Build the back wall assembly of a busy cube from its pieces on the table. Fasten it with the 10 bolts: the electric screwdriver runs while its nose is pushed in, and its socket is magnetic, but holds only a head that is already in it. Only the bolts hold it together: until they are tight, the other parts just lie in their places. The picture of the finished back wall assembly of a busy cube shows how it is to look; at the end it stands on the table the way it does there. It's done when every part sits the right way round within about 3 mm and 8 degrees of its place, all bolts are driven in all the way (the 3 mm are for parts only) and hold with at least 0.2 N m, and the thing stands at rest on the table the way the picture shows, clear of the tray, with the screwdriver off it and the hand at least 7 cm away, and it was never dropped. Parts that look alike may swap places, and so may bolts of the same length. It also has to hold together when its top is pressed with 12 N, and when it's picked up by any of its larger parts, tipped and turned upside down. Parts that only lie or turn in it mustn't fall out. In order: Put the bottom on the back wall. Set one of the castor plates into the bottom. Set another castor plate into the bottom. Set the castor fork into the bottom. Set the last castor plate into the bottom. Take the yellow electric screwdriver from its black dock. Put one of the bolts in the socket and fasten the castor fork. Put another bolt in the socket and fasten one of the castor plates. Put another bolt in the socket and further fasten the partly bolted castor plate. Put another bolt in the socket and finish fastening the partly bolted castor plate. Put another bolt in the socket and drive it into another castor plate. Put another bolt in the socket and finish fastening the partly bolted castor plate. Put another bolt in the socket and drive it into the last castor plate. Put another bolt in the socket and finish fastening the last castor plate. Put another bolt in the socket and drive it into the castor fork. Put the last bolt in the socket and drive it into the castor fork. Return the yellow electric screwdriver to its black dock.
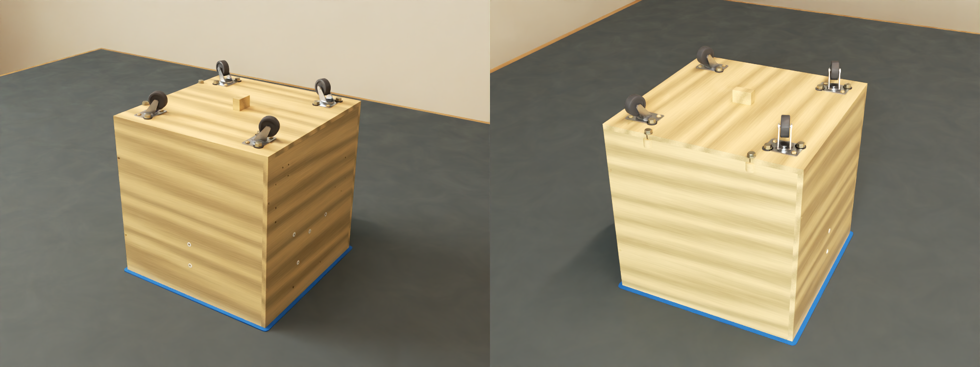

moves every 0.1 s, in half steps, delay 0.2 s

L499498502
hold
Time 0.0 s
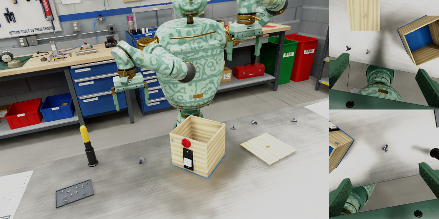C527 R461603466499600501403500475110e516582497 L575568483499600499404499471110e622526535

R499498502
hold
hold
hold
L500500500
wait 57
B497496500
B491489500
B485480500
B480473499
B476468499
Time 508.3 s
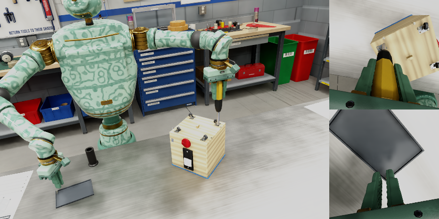C527 R378670433499600499485499401009e324582468 L549603468499600499404499471028e538558539

L499508502
hold
hold
hold
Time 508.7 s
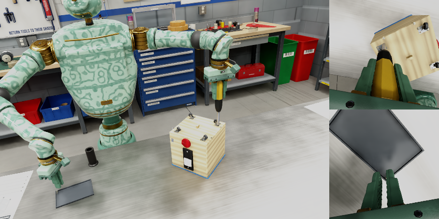C527 R378670433499600499485499401009e324582468 L549603468499600499404498471028e539558540

hold
hold
L500508500
hold
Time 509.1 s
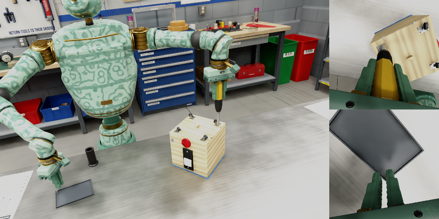C527 R378670432499600499485499401009e324582468 L549603468499600499404499471028e539558540

hold
hold
hold
hold
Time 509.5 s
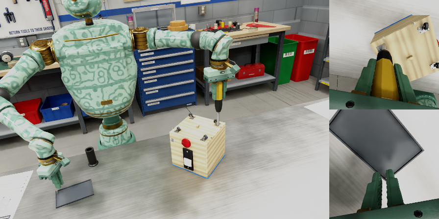C527 R378670432499600499485499401009e324582468 L549603468499600499404499471028e538559540

L499508502
hold
hold
hold
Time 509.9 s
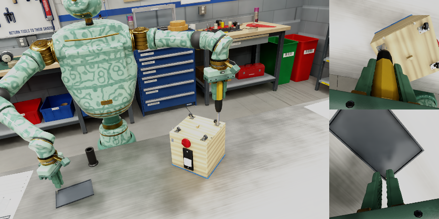C527 R378670432499600499485499401009e324582468 L549603468499600499404499471028e539559540

hold
L500508500
hold
hold
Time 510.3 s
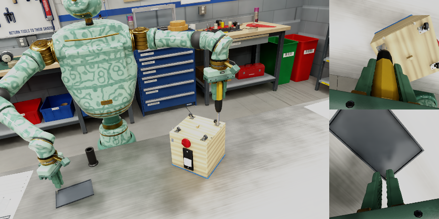C527 R378670432499600499485499401009e324582468 L549604468499600499404499471028e539559540

hold
L499508502
hold
hold
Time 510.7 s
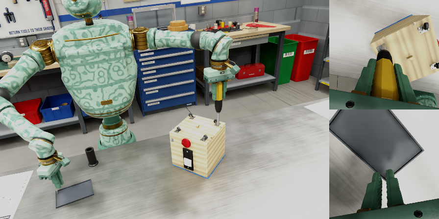C527 R378670432499600499485499401009e324582468 L549604468499600499404499471028e538559540

hold
hold
L500508500
hold
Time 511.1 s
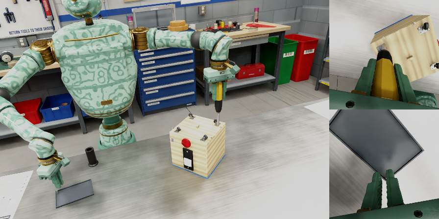C527 R378670432499600499485499401009e324582468 L549604468499600499404499471028e539559540

hold
hold
hold
hold
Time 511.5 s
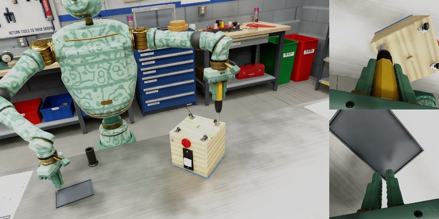C527 R378670433499600499485499401009e324582468 L549604468499600499404499471028e538559540

L499508502
hold
hold
hold
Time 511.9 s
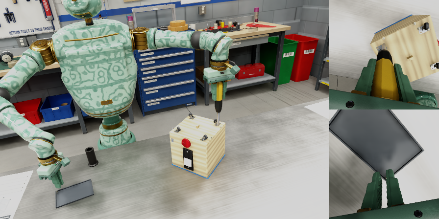C527 R378670432499600499485499401009e324582468 L549604468499600499404499471028e539559540

hold
hold
hold
hold
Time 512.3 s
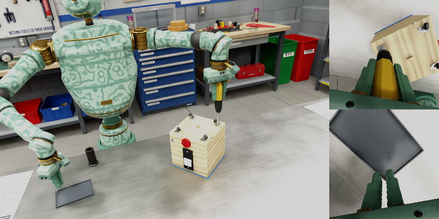C527 R378670432499600499485499401009e324582468 L549604468499600499404499471028e539559540

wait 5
R497500501500500500491
R487506502
R474512502
R461520503500498500500 L500508500
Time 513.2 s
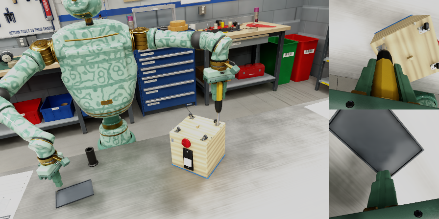C527 R377670433499600499485499401000e324582468 L549604468499600499404499471028e539559540

R458524506
R469526505
R484524504
R497518501
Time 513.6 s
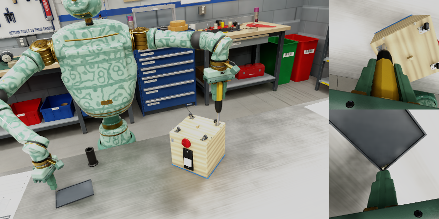C527 R370674434499600499486499401000e319583471 L549604468499600499404499471028e538559540

R507510498
R513506498
R515502498
R515500498
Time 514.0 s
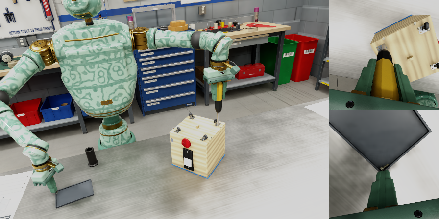C527 R369678434499600499486499401000e320585471 L549604468499600499404499471028e539559540

R517500499
R517500499
R518498497
R516498496
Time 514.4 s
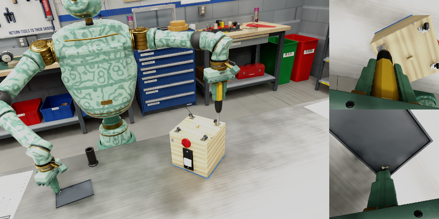C527 R373678433499600499486499401000e322586471 L549604468499600499404499471028e538559540

R515498498
R511494499
R511488499500498500514
R511480497500498500508
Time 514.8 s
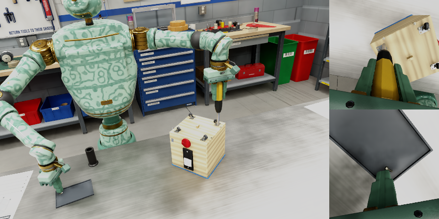C527 R376678433499600499486499401000e325587470 L549604468499600499404499471028e538559540

R516474496500500500510
R522472496
R523474499
R520482498
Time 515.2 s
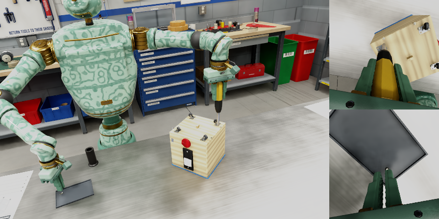C527 R378674432499600499486499401006e326585469 L549604468499600499404499471028e538559540

R513488498
hold
R502498501
hold
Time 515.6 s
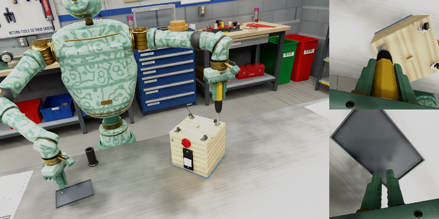C527 R383670432499600499486499401010e328583467 L549604468499600499404499471028e538559540

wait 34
R501500498
R497504497500492500500
R493508496500484500500
R487510494499476502500
R483512495499470502500
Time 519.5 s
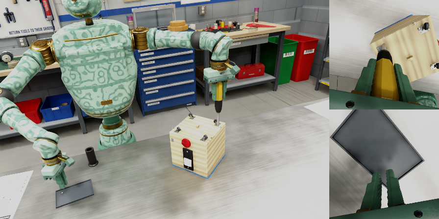C527 R382670432499600499489499401010e328583468 L549604468499600499404499471028e538559540

R481516494500466500500
R481518494500464500500
R483518495500470500500
R487516496500476500500
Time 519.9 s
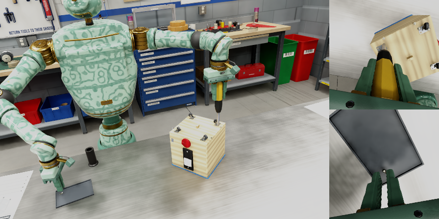C527 R379672431499600499507499400010e327585468 L549604468499600499404499471028e538559540

R492516498500486500500
R498514499
R500510500
R502508501
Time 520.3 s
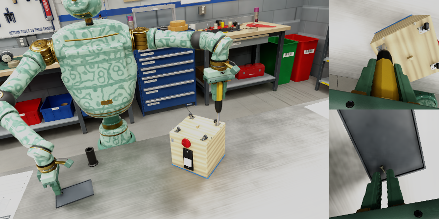C527 R375677430499600499528500404010e327587469 L549604468499600499404499471028e538559540

hold
hold
R501500498500500500497
hold
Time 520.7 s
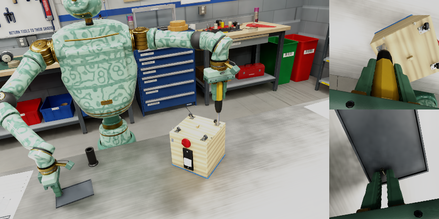C527 R375679430499600499528500404010e328588470 L549604468499600499404499471028e538559540

hold
hold
R502498501
R504498501
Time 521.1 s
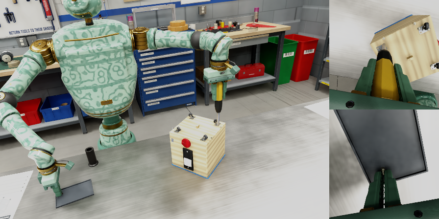C527 R375679430499600499528500404004e328588470 L549604468499600499404499471028e538559540

R508500502e506494495
R506502502
R504504501
hold
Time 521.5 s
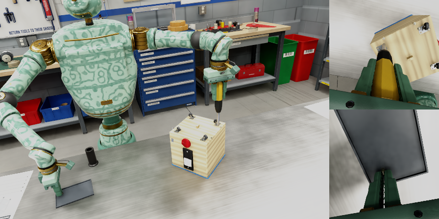C527 R376679430499600499528500404004e328588469 L549604468499600499404499471028e538559540

hold
R500500500500500500495
hold
hold
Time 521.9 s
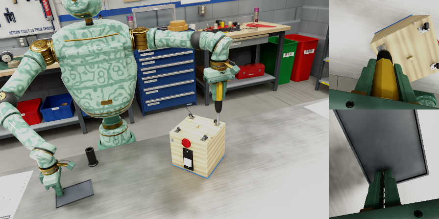C527 R376679430499600499528500404004e329588469 L549604468499600499404499471028e538559540

hold
hold
hold
R500500500
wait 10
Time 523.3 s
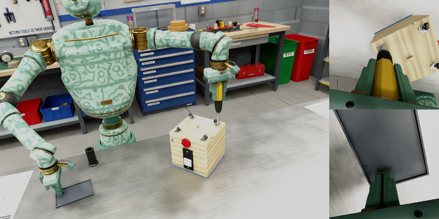C527 R376679430499600499528500404001e329588469 L549604468499600499404499471028e538559540

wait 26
R500496500 L499506502
R502492501 L500502500
R513480504500500494500 L500496500
R532468510502500486500 L499490502
R553456518503502478500 L497480503
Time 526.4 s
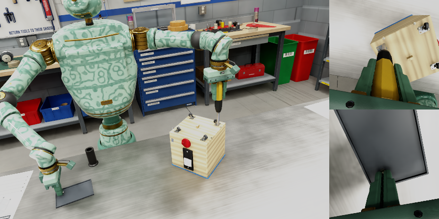C527 R376678430499600499528499404001e328587469 L549604468499600499404499471028e539559540

R571450528503504470500 L494464505
R586446535505506462500 L480454504
R592446535506506460500 L458456500
R596448534506506460500 L432462496
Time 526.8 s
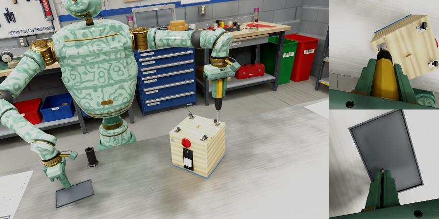C527 R387670434514599500526496404001e324585469 L548600469498600499404498471028e539557540

R598452536506504460500 L411468496
R598454536507504458500e507514504 L396474497
R600456537507504458500 L387478499
R602458536508504461500 L387482499
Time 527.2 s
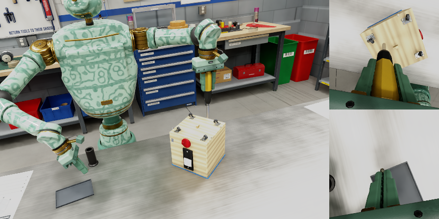C527 R408659441542591503521494402001e323587470 L535592468499600499404499471028e538553539

R601460538508504461500 L389486499
R599460539509504459500 L394490499
R599460539507504458500 L398494500e478494462
R599462539509504459500 L415496499
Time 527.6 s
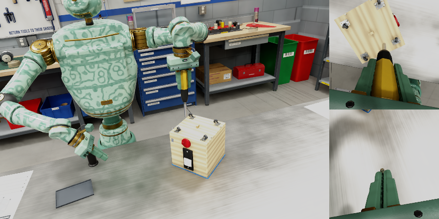C527 R430649448567574506516494401001e328592471 L512588468499600499404499471028e536549534

R597462538508504461500e545548518 L442498499
R596464536508504461500 L468498501
R596462534508504461500
R594460535508504461500
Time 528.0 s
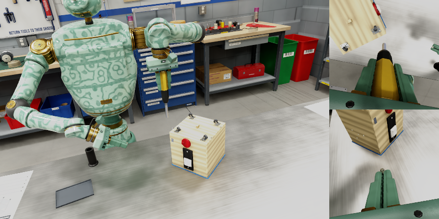C527 R451640457586551508512496401001e337601475 L494588468499600500404499471028e531547527

R593458537508502461500 L499498502
R589458536508502467500
R582462532505502476500
R569468528502502486500
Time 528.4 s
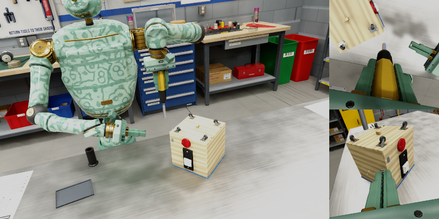C527 R471632464597523509510499400001e351613484 L492588468499600500404499471028e531547526

R548478521502502494500
R529488513e523492499
L497498501
hold
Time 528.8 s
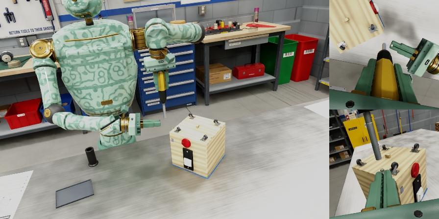C527 R486625469599511508508501400001e364616490 L493588468499600500404499471028e531547526

R499500502
hold
hold
hold
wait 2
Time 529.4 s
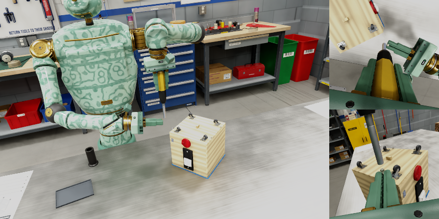C527 R487624470599512508508501400001e366615489 L492588468499600500404499471028e531547526

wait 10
L492498500
L485500500
L485500500
L487502500
L494504500
L500506500
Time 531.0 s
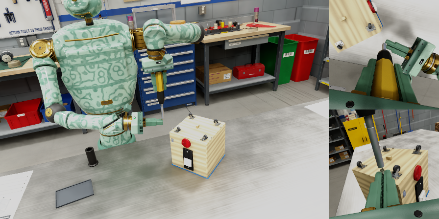C527 R487624470599511508508501400001e366615489 L490588467499600500404499471028e530547525

L500506500
L499508502
L499510502
L499510502
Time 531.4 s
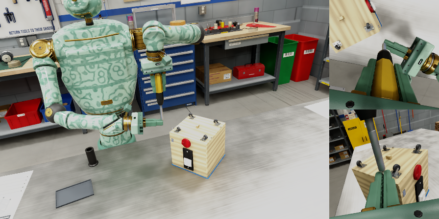C527 R487625470599512508508501400001e366615489 L490590467498600500404498471028e530548525

L501508503
L501508503
L499506502
hold
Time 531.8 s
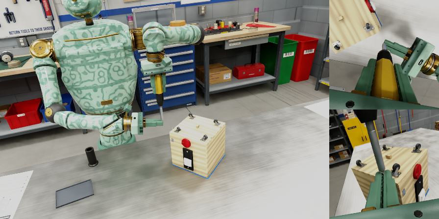C527 R487625469599513508508501400001e366615489 L490591467498600499404498471028e530549525

hold
L500504500
R499494502 L500502500
L500500500
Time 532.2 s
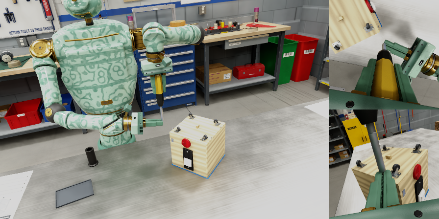C527 R487625469599512508508501400001e366615489 L489591467499600499404499471028e530549525

L499496502
L499494504
hold
hold
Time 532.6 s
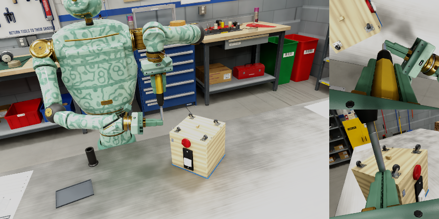C527 R487625469599512508508501400001e366615489 L490590467499600500404499471028e530548524

hold
hold
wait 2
R499498502501500498500
hold
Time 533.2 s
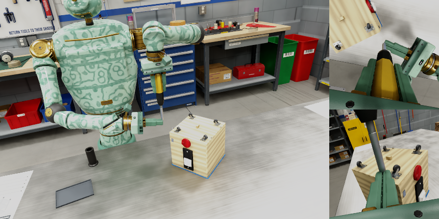C527 R487624470599512508508501400000e366615489 L490590467499600500404499471028e530548525

R499498502500500500514
R498498499498500499509
hold
hold
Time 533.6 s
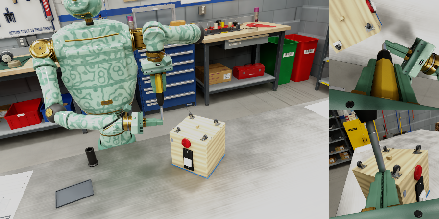C527 R487624470599511508508501400014e366615490 L490590467499600500404499471028e530548525

R499500502
hold
R496500501
R488498498
R475498494499500504500 L502496501
R457500489500500508500 L504494501
